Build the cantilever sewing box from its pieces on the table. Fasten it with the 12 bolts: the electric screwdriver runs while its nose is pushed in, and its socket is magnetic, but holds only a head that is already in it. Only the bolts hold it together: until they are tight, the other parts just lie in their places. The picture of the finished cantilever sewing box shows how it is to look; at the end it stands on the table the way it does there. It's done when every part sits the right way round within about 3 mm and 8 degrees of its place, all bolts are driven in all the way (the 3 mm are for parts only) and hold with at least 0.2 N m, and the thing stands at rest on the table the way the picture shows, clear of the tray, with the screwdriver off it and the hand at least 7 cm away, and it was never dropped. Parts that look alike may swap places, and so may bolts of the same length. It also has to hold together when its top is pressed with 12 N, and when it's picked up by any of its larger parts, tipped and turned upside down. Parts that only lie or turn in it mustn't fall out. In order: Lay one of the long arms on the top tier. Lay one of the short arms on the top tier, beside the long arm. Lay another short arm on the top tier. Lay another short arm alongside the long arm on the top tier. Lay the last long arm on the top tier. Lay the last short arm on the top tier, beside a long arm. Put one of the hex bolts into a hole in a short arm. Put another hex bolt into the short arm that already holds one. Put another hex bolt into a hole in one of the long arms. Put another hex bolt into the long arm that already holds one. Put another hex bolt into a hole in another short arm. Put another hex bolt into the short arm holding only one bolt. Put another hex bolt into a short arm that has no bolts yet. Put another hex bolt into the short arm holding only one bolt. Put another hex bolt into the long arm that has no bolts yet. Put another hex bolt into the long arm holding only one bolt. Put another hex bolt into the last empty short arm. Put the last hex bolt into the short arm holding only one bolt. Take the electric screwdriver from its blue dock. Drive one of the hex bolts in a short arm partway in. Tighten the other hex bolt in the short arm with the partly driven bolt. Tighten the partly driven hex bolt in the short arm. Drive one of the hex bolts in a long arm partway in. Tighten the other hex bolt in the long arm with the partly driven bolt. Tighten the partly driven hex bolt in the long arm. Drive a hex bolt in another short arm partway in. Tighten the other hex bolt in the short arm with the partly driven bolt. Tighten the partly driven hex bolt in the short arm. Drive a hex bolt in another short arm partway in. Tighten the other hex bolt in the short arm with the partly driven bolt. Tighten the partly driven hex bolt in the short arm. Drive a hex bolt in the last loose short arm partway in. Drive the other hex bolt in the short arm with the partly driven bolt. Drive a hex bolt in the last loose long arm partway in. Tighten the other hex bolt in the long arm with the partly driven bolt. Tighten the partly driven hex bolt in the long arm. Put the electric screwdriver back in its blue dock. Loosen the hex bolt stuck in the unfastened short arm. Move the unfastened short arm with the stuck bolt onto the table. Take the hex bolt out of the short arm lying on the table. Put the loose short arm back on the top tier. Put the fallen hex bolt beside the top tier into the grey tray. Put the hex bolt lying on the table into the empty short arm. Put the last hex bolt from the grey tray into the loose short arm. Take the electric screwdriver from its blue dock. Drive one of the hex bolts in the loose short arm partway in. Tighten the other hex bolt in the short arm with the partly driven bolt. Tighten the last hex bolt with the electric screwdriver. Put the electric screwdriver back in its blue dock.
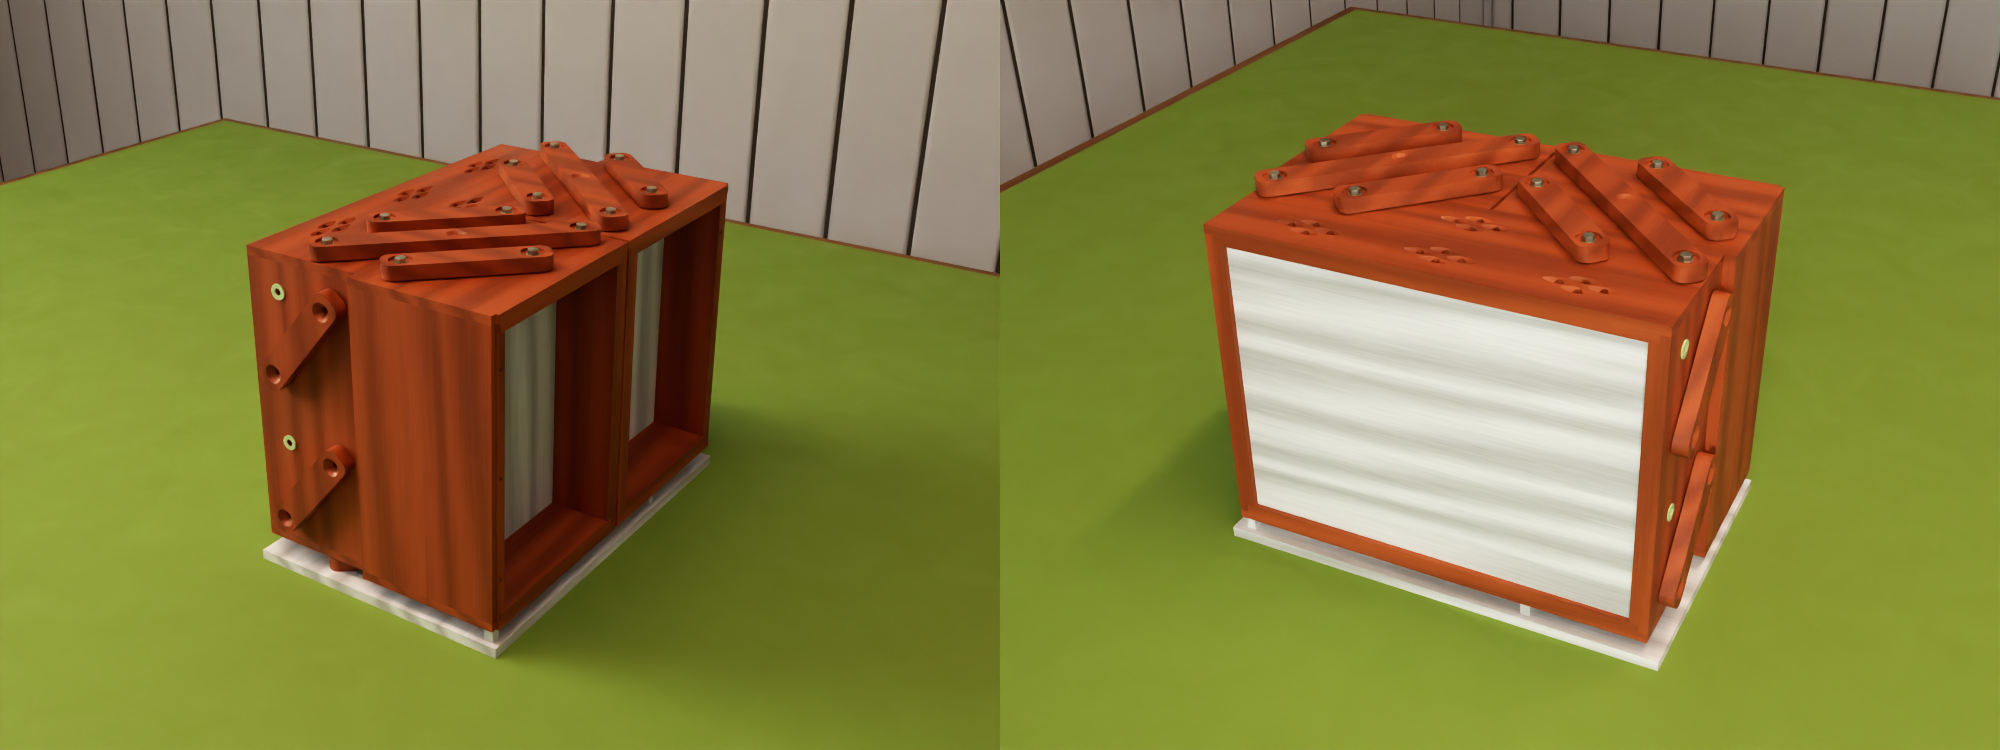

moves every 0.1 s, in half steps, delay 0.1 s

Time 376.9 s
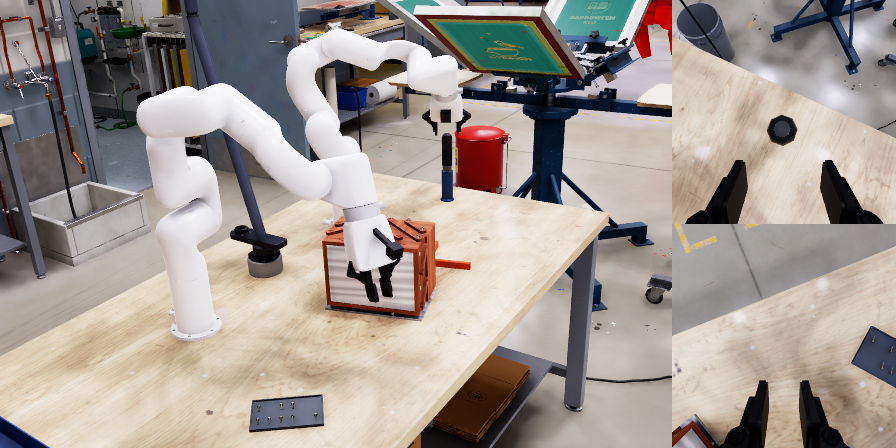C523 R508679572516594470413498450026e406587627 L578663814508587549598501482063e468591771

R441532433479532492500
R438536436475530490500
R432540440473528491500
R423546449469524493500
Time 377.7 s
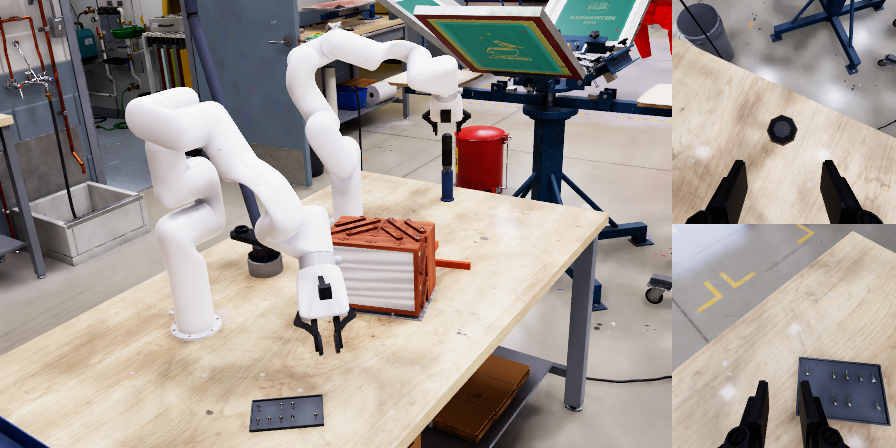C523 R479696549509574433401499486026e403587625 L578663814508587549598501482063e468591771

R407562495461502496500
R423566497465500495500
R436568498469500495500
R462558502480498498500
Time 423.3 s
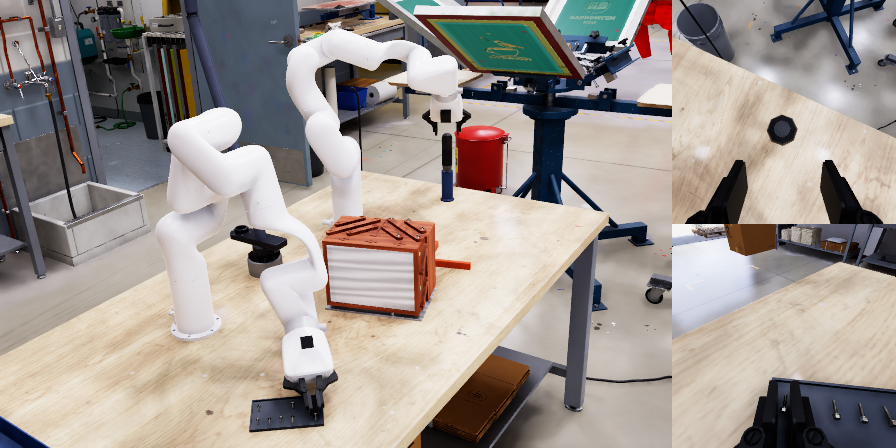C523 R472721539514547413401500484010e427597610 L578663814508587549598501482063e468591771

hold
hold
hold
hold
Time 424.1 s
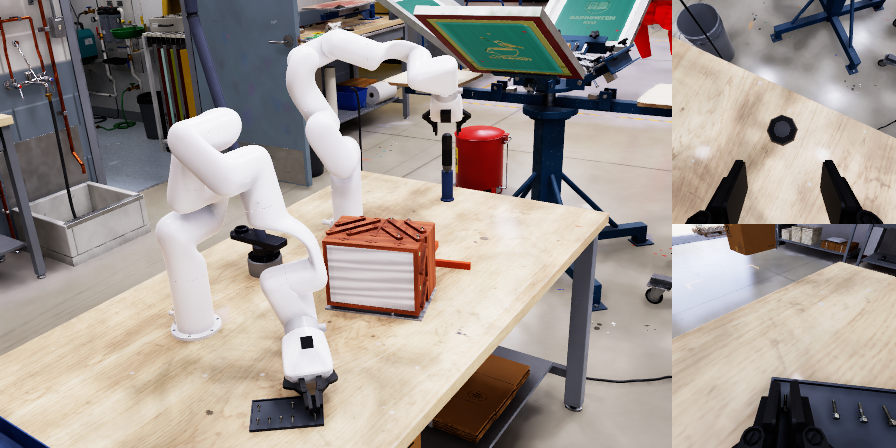C523 R472721539514547413401500484009e427597610 L578663814508587549598501482063e468591771

R496502498
R492504499500502500500
R490506499
R490506499
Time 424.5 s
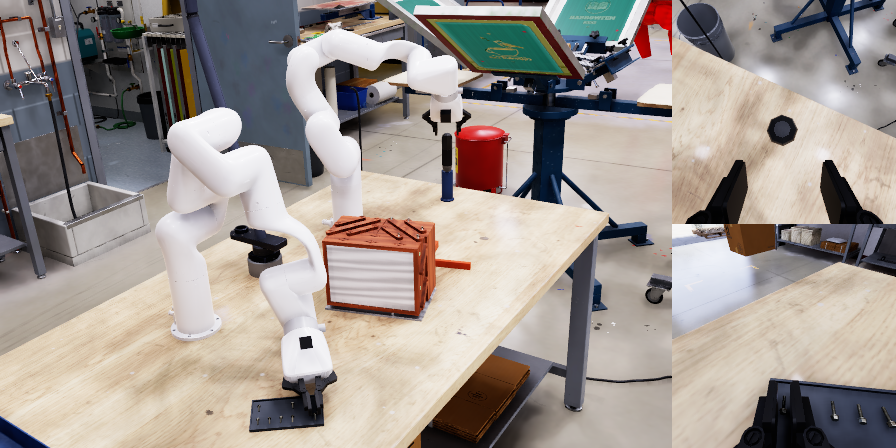C523 R472721539514547413401500485010e427597610 L578663814508587549598501482063e468591771

R492502499
hold
hold
hold
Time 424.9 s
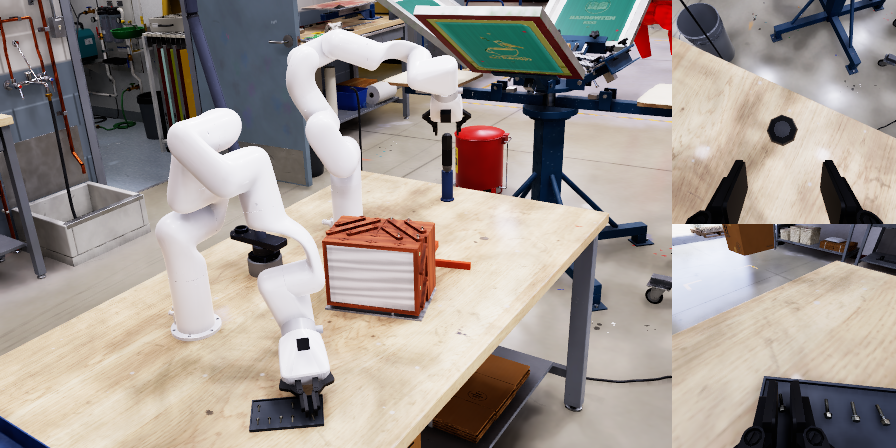C523 R471722538513547413401500485010e427597610 L578663814508587549598501482063e468591771

R502502500
R504502500
R504502500500500500490
hold
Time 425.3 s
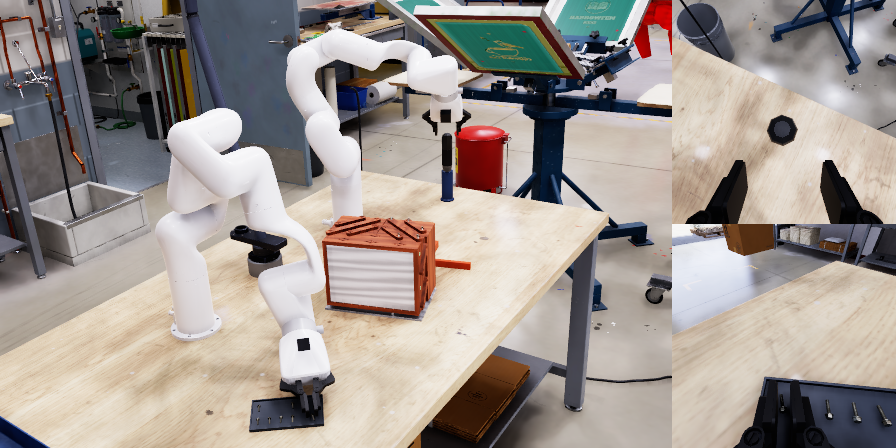C523 R471722538513547413401500485010e428597610 L578663814508587549598501482063e468591771

hold
hold
hold
hold
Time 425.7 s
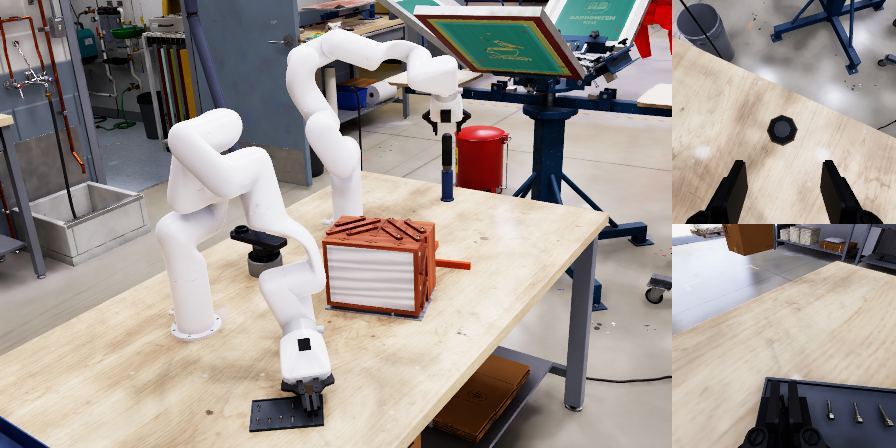C523 R471722538513547412401500485006e428597610 L578663814508587549598501482063e468591771

hold
hold
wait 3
Re489500485
hold
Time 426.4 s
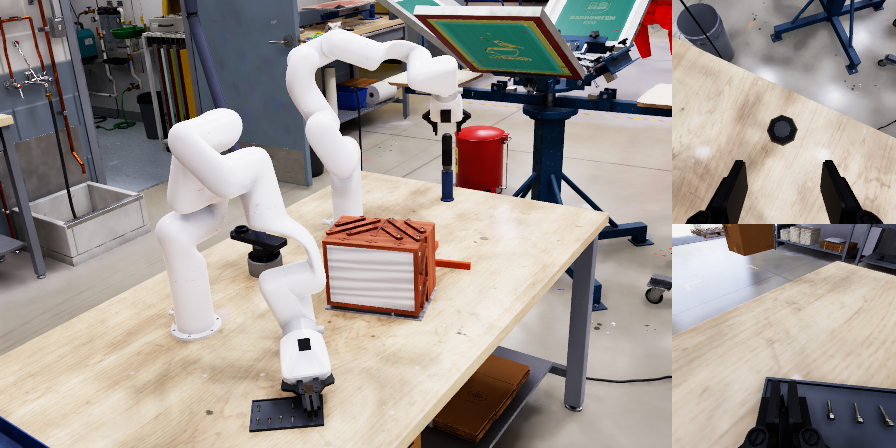C523 R471722538513547412401500485006e428597610 L578663814508587549598501482063e468591771

hold
hold
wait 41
R500498500
R500492500
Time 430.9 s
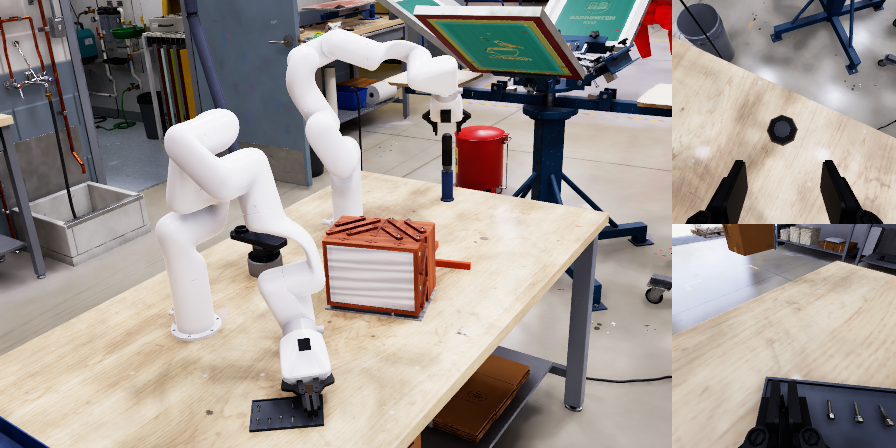C523 R471722538513547413401500485006e426597608 L578663814508587549598501482063e468591771

R502484500
R504472500
R511460505502500500500
R531438511506500501500
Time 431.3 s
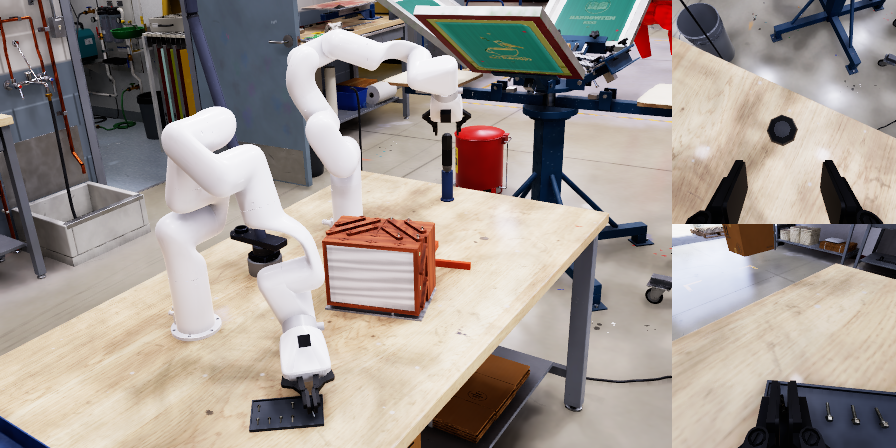C523 R471719539513547413401500485006e424596609 L578663814508587549598501482063e468591771

R550422519512500501500
R565416526514500501500
R567420532516498502500
R570424541518490502500
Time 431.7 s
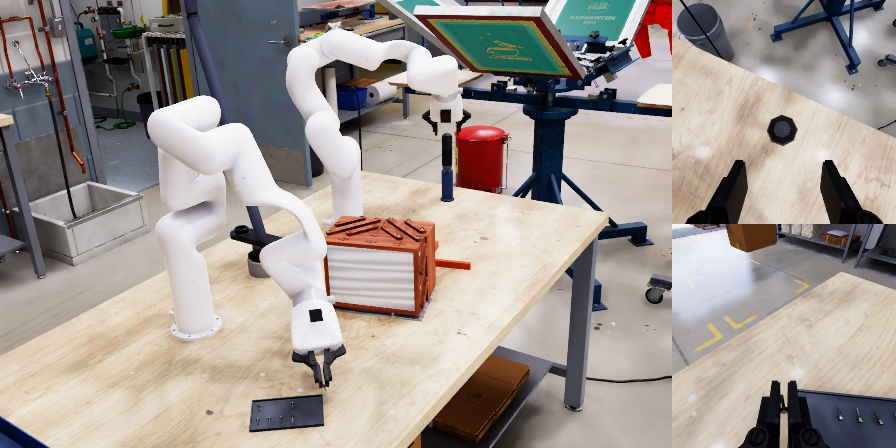C523 R479705542513552416401500485006e415591617 L578663814508587549598501482063e468591771

R569424552518484502500
R560436563518478504500
R562438576518472504500
R552448577521468506500
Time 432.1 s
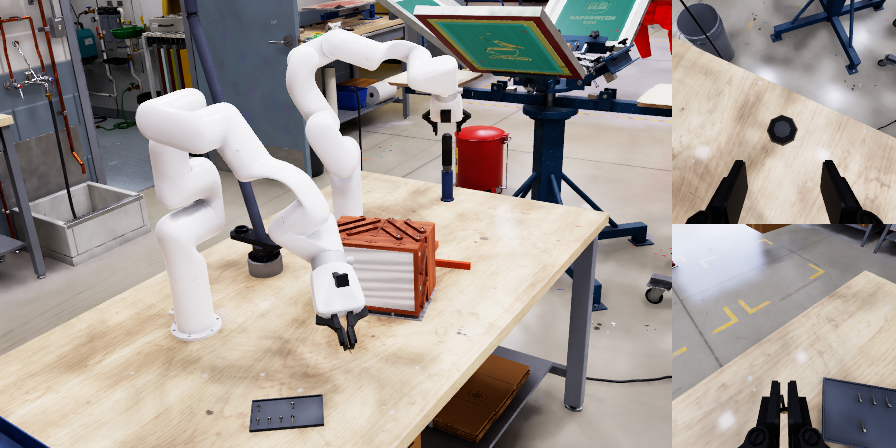C523 R493690553520562424403500475006e407588625 L578663814508587549598501482063e468591771

R550452582519464506500
R546456580517464506500
R542460582517464506500
R538464581517464508500
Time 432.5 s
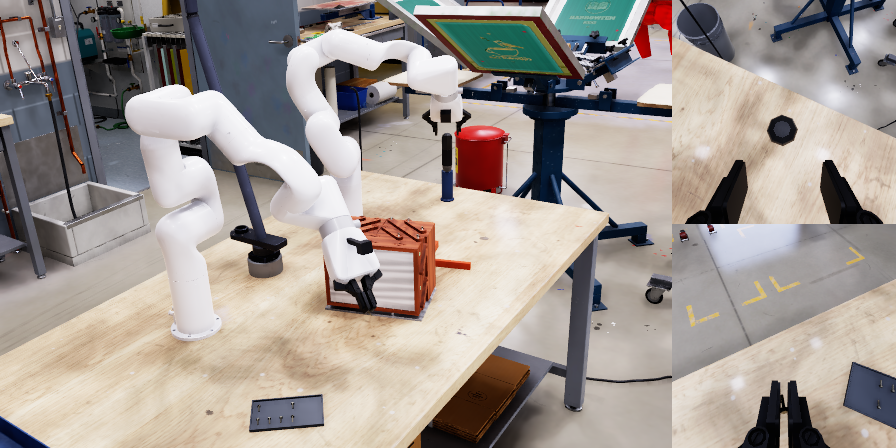C523 R503680569533572439412500453006e399586631 L578663814508587549598501482063e468591771

R536466581515464509500
R534468579513464509500
R531470575513462511500
R530470580511462511500
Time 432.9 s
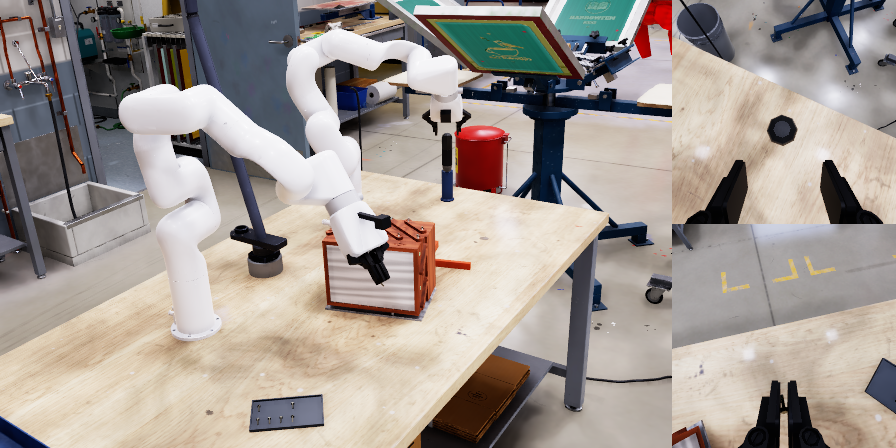C523 R511673585541580456426501433006e394586633 L578663814508587549598501482063e468591771

R527472576511462511500
R525474576509462511500
R525472570509464513500
R523476570507464513500
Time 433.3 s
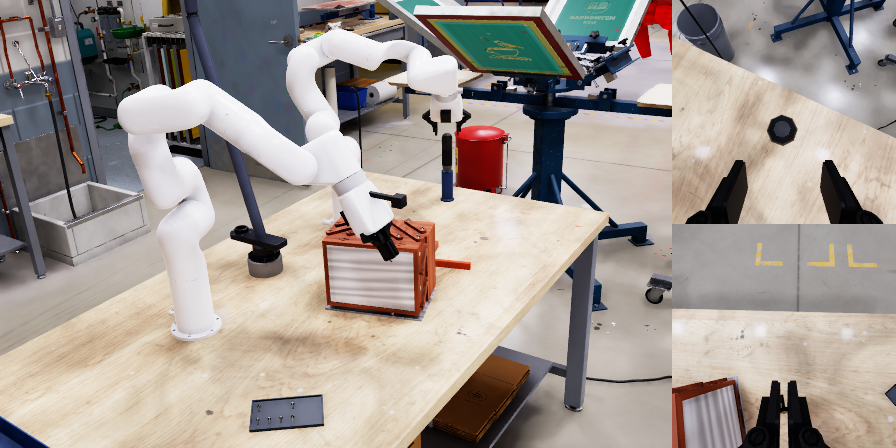C523 R517667601544586474447502416006e392586632 L578663814508587549598501482063e468591771

R522478564507462513500
R520480562505462512500
R520480562505462512500
R516484559503464512500
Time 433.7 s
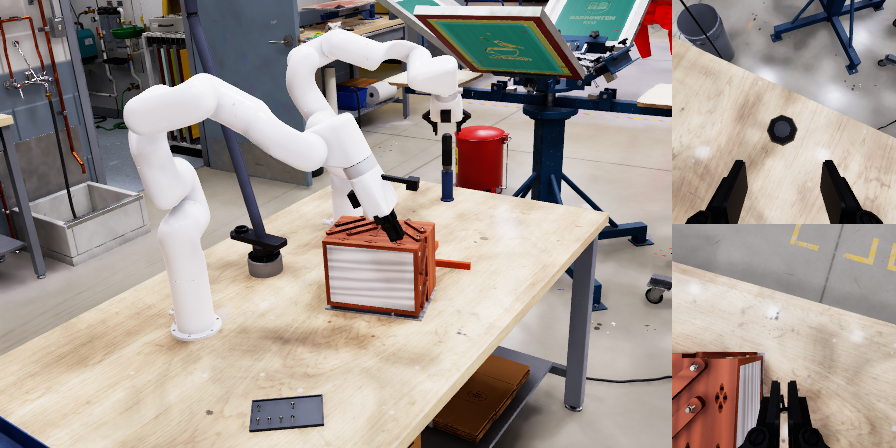C523 R521662615541591489471502404006e394586631 L578663814508587549598501482063e468591771

R513486553503464512500
R509488553503462512500
R509488549501462510500
R504490546501462510500
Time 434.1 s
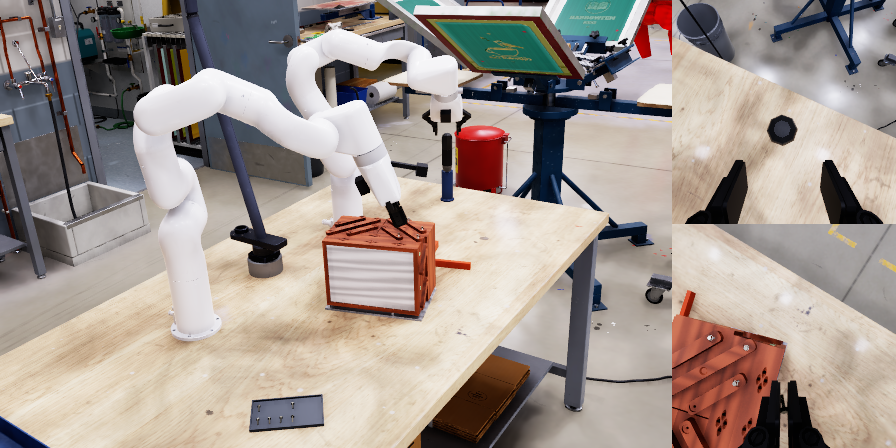C523 R524659627534594501497502400006e399586631 L578662814508587549598501482063e468591771

R504490546499462510500
R502494542499462510500
R500498540499460508500
R497498534499462508500
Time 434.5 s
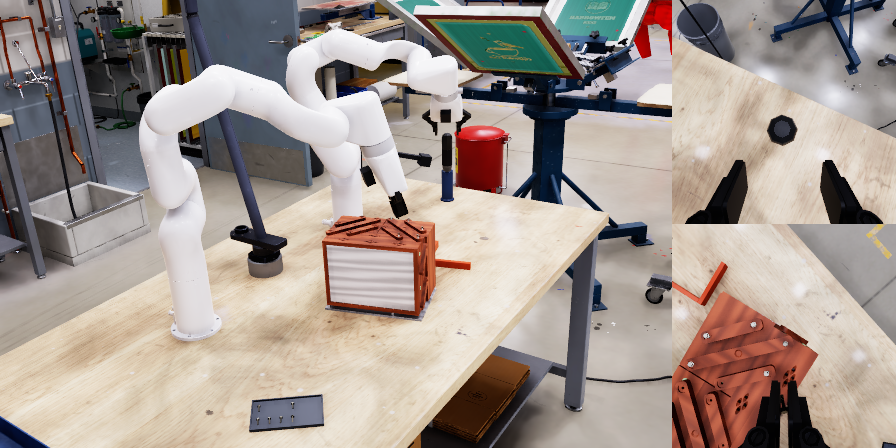C523 R525658636526596509524503403006e403587631 L578663814508587549598501482063e468591771

R497498534499462506500
R493502533497460506500
R493504527497460506500
R490504525497462506500
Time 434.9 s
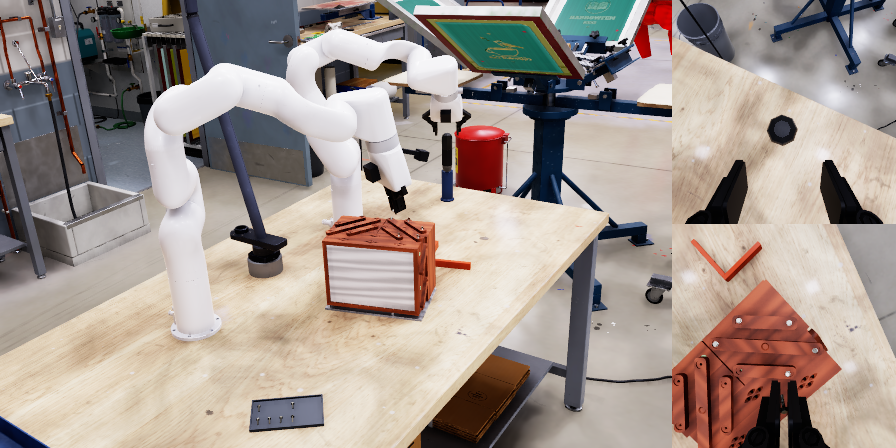C523 R525658643518597514550503413006e407587632 L578663814508587549598501482063e468591771

R488508523497462506500
R488506523496460504500
R488506521496462504500
R488512521496460504500
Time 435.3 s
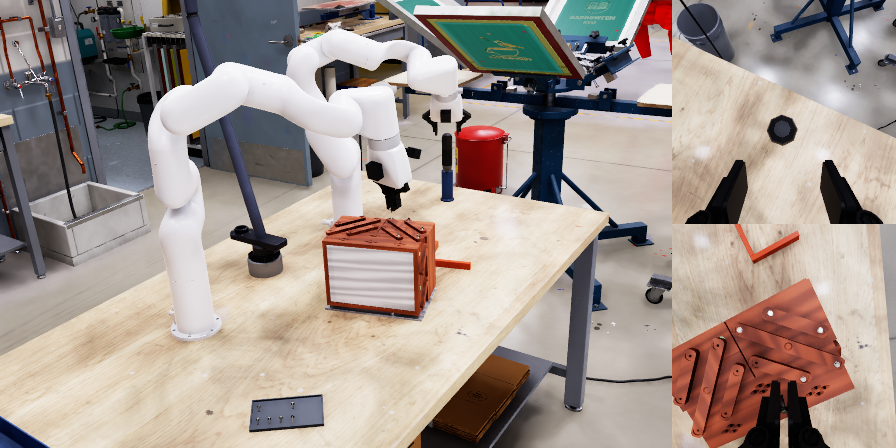C523 R523658648511598515571503430006e410588633 L578663814508587549598501482063e468591771

R488508523496460504500
R488510523496460504500
R488514523494462503500
R490518521494464503500
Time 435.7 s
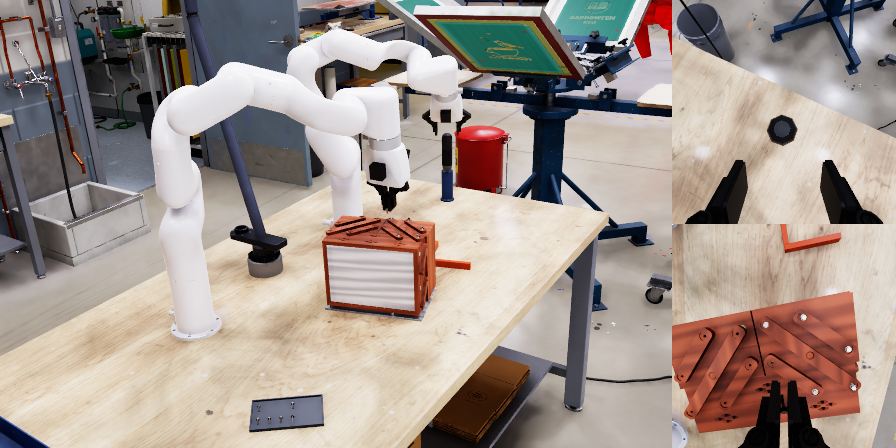C523 R520660653503599515588504453006e412588633 L578663814508587549598501482063e468591771

R490520519496470502500
R495524511498482500500
R498522504500490500500
R498516500
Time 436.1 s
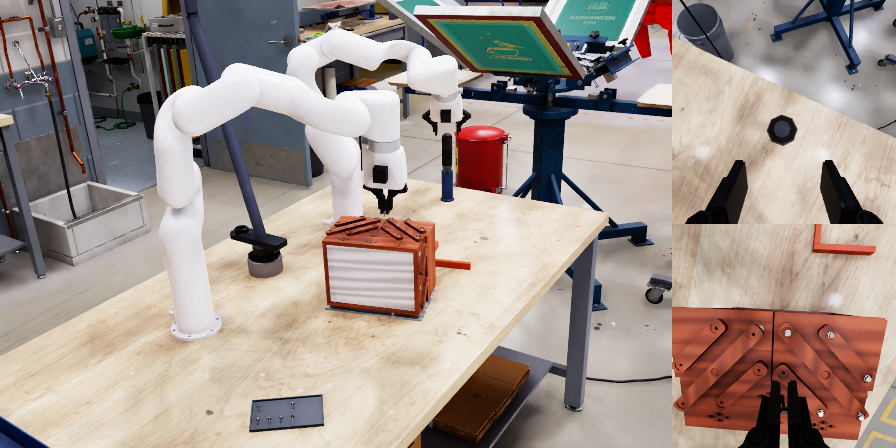C523 R518664656500599512596504472006e414589634 L578663814508587549598501482063e468591771

hold
hold
hold
hold
hold
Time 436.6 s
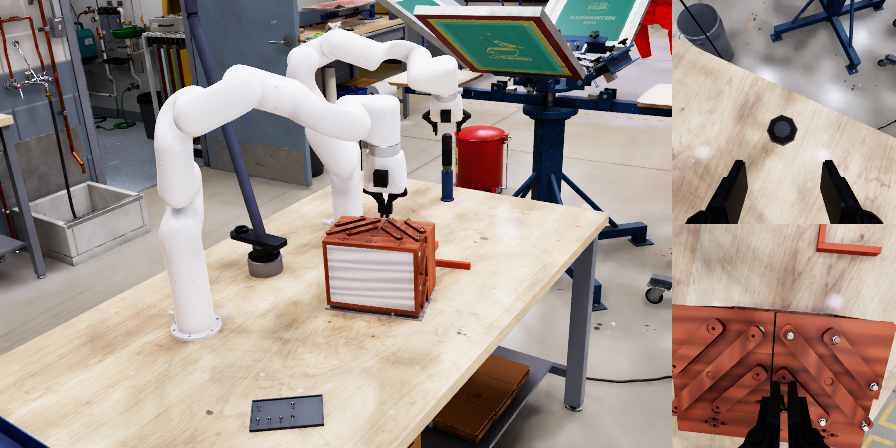C523 R518666656499599512596504474006e414589634 L578663814508587549598501482063e468591771

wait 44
R500502502
R500506504
R503510506
R503512506
R502510504
R500510504
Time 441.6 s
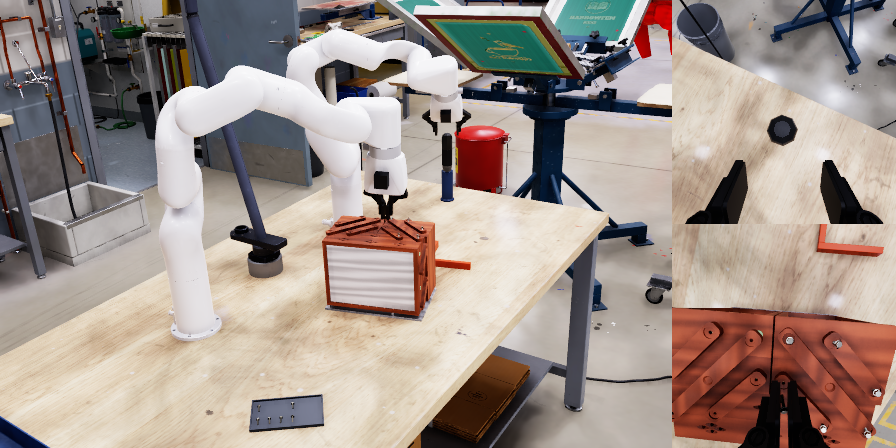C523 R519668657499599512596504474006e415589634 L578663814508587549598501482063e468591771

R500510504
R502510504
R502510502
R500510500
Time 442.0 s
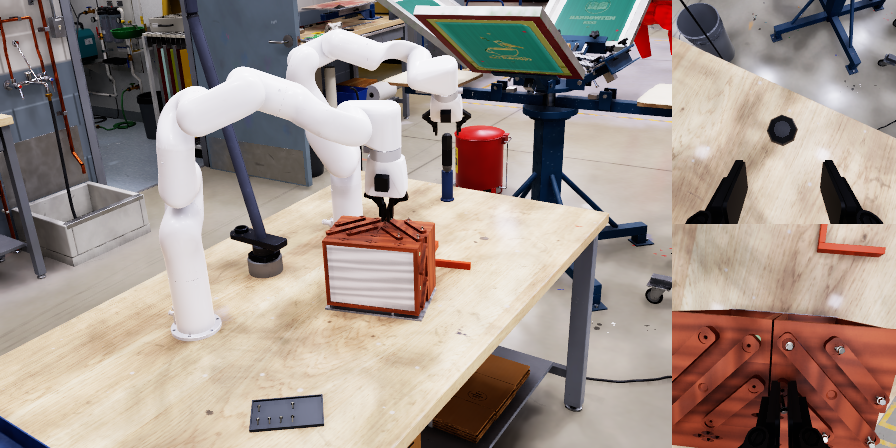C523 R519670658499599512596504474006e415589634 L578663814508587549598501482063e468591771

R500506500
R500504498
R498504498496500498500
R498504500486500497500
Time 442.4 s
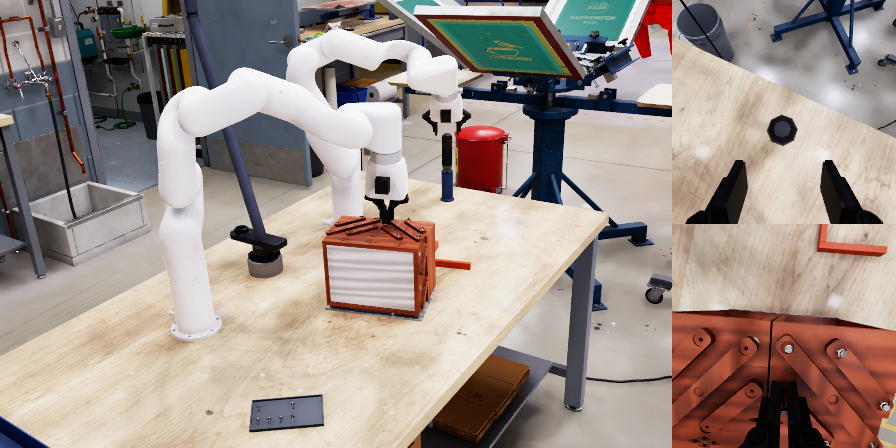C523 R519671658499599512596504474006e416589634 L578663814508587549598501482063e468591771

R498502504476500496500
R499504506469500495500
R499502506467500495500
R499502506467500495500
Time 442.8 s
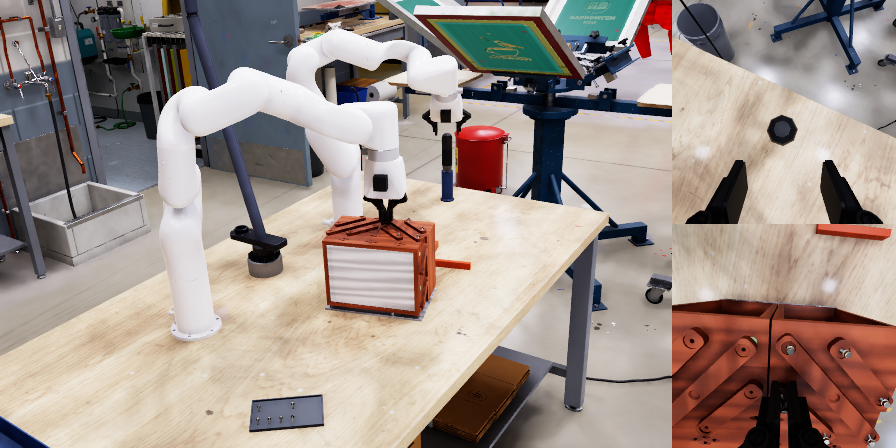C523 R519672658502600498596498474006e415589636 L578663814508587549598501482063e468591771

R499502506469500495500
R500502502480500496500
R500502500
R502502500
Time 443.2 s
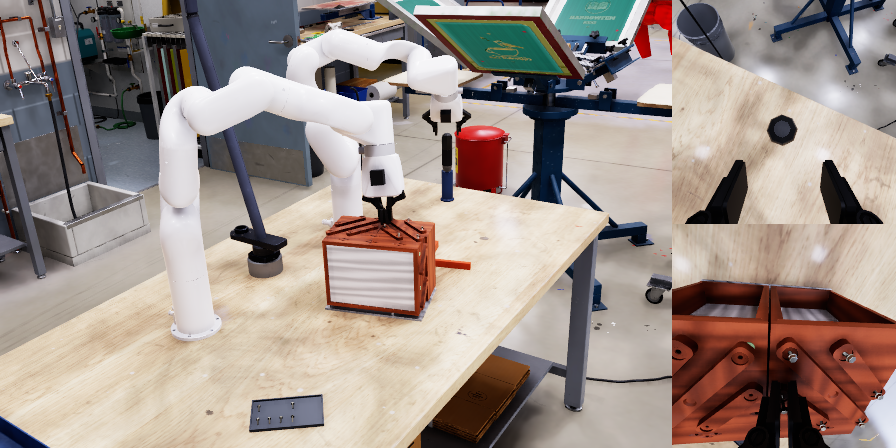C523 R518673659505598479596490475006e417590638 L578663814508587549598501482063e468591771

R502502504
hold
R502498504
hold
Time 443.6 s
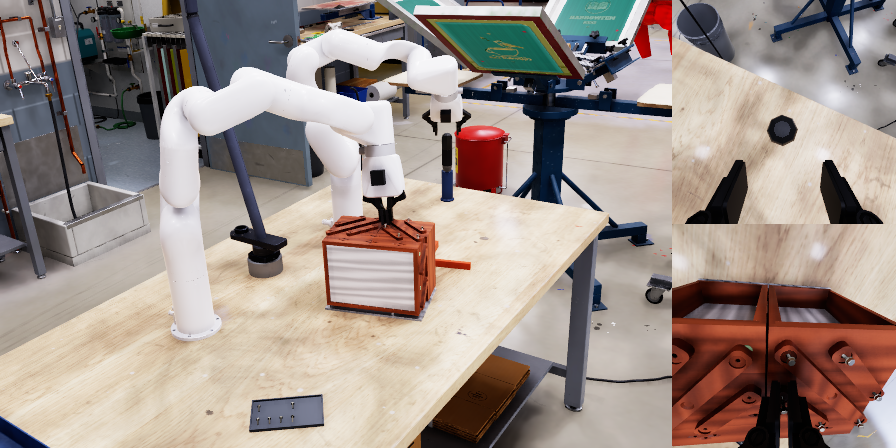C523 R519673660505597478596489475006e417590638 L578663814508587549598501482063e468591771

hold
hold
hold
hold
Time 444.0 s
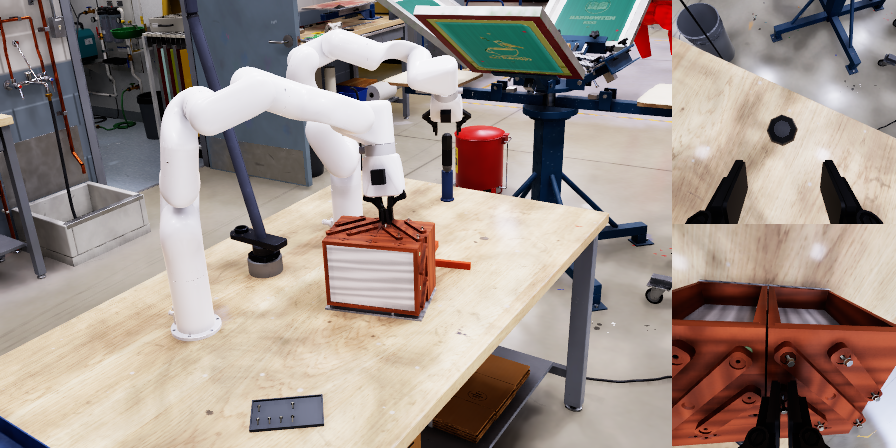C523 R519673660505597478596489475006e417590638 L578663814508587549598501482063e468591771

hold
Re503500492
hold
hold
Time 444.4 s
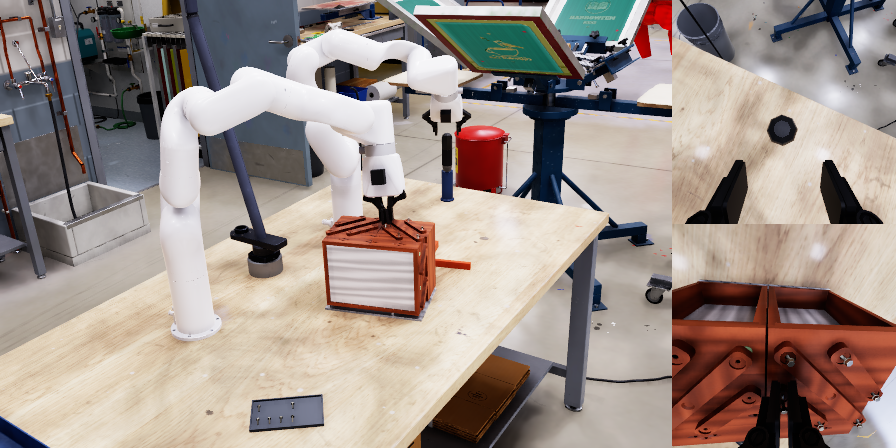C523 R519673660505597478596489475006e418590638 L578663814508587549598501482063e468591771

hold
hold
hold
hold
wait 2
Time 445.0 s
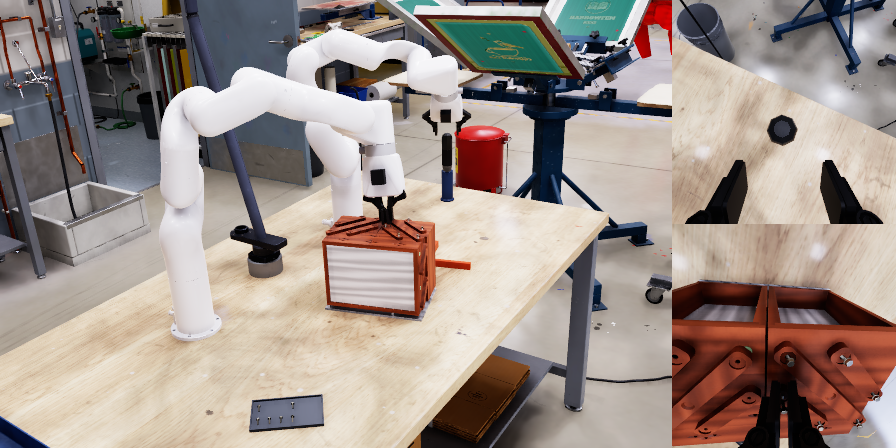C523 R519673660505597478596490475006e418590637 L578663814508587549598501482063e468591771

hold
hold
hold
hold
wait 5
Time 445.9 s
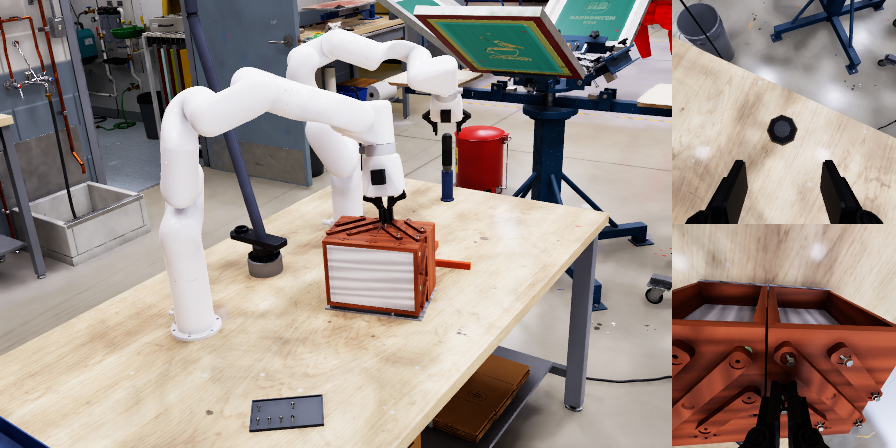C523 R519673660505597478596489475006e418590637 L578663814508587549598501482063e468591771

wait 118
R500500500500500500508
hold
R500500500500500500514
R500500500500500500508
hold
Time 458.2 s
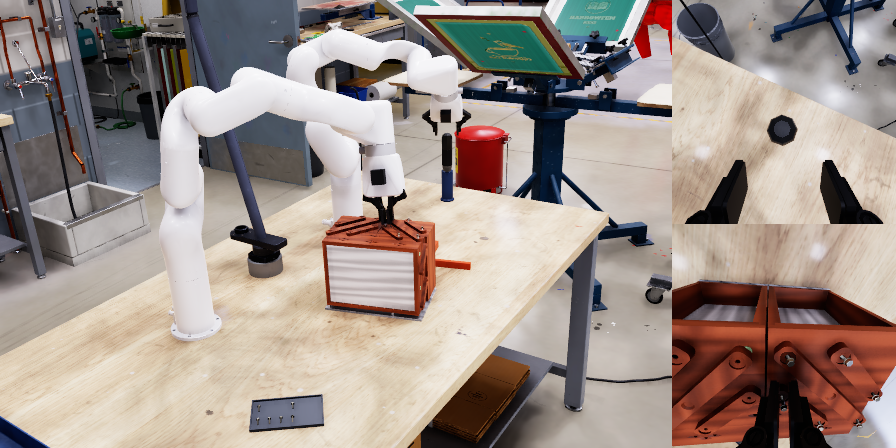C523 R519673660505597478596489475012e418590637 L578663814508587549598501482063e468591771

hold
hold
hold
hold
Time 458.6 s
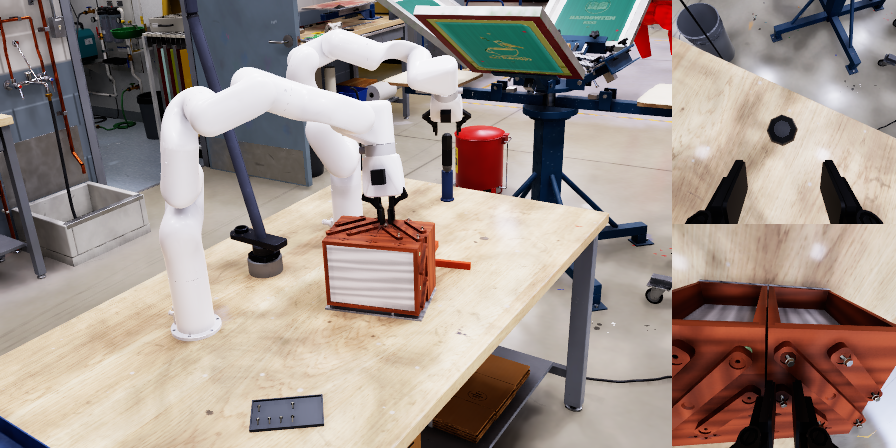C523 R519673660505597478596489475014e418590637 L578663814508587549598501482063e468591771

R500494500
R500484500
R500474500500502500500
R502470496502506500500
R503472488504518500500
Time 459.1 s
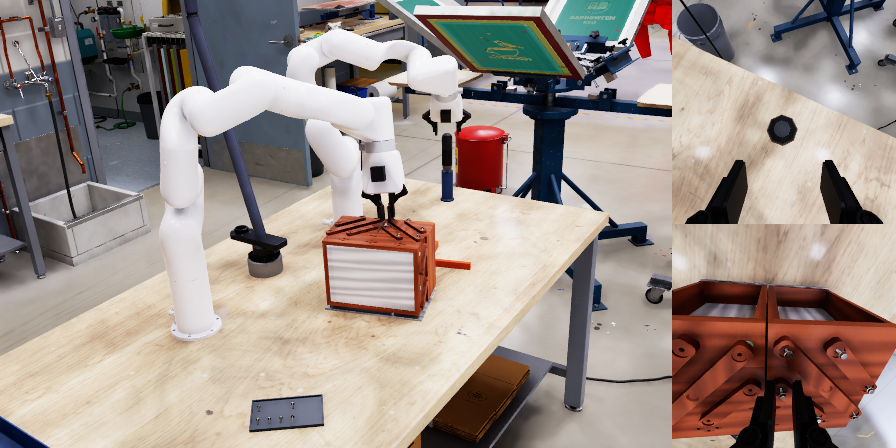C523 R519670660505597478596489474014e417590637 L578663814508587549598501482063e468591771

R504472478506530497512
R504480476508538497500
R504486476508538497500
R506488475508538497500
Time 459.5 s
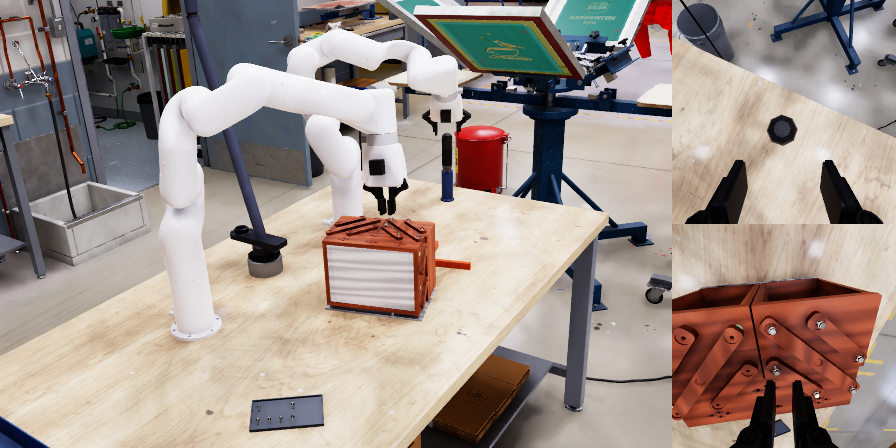C523 R519665656503598481589489457014e417590636 L578663814508587549598501482063e468591771

R505490471506540497500
R505490473508540495500
R504494478508538495500
R505494473506538495500
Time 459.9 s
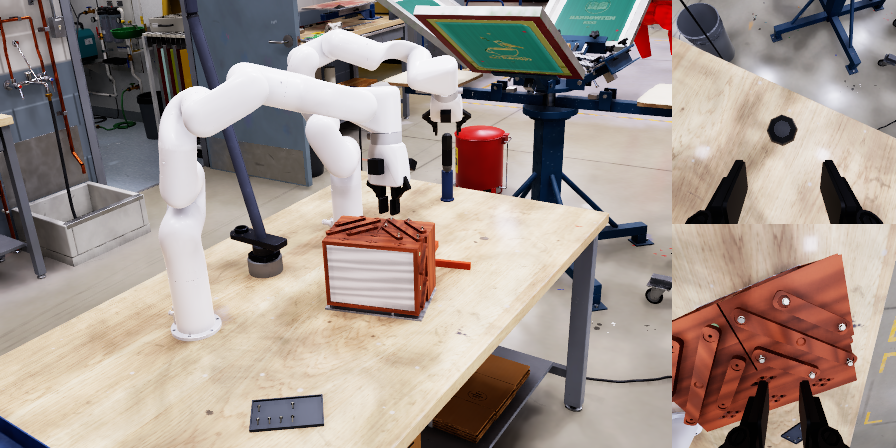C523 R520663651501599486574490433026e417590635 L578663814508587549598501482063e468591771

R505494473506538495500
R505494473505538493500
R503496472505540493500
R503498472503538492500
